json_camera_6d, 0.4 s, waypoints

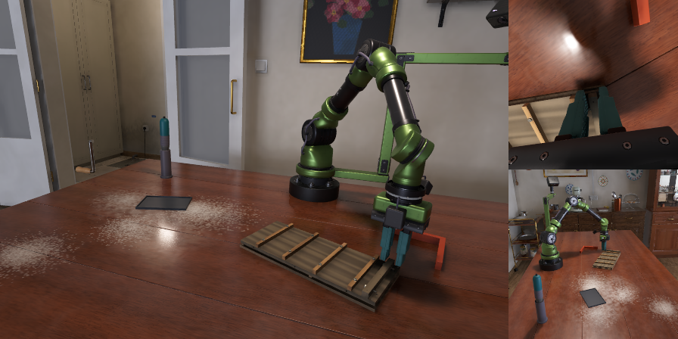R 282 175 627, -4 96 27, 76 20 -62, 19. Camera 371, 3 -96 -27
{"arm": {"position": [0.282, 0.175, 0.627], "rotation": [0.647, -0.187, 0.739, 0.762, 0.204, -0.615], "gripper": 0.019}}

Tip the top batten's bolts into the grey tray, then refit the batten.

{"arm": {"position": [0.282, 0.178, 0.628], "rotation": [0.647, -0.186, 0.739, 0.762, 0.204, -0.615], "gripper": 0.019}}
